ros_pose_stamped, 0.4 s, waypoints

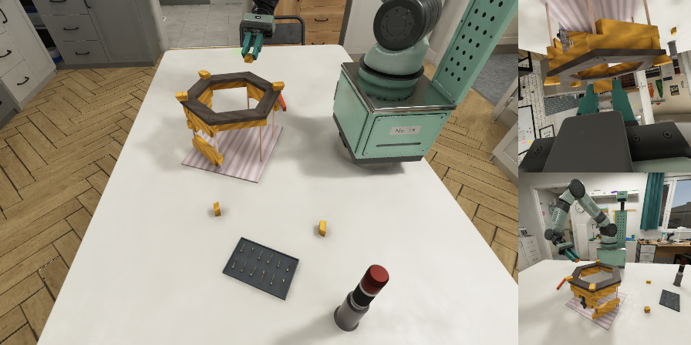R 369 -194 247, 33 76 -56, -91 40 1, 23. Camera 395 648 584, -4 -70 -72, -100 7 -1
pose: {position: {x: 0.3686, y: -0.1938, z: 0.2466}, orientation: {x: -0.480, y: 0.740, z: 0.260, w: 0.394}}
gripper: {position: 0.0234}

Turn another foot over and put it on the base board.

pose: {position: {x: 0.3754, y: -0.1877, z: 0.2213}, orientation: {x: -0.478, y: 0.724, z: 0.274, w: 0.416}}
gripper: {position: 0.0004}
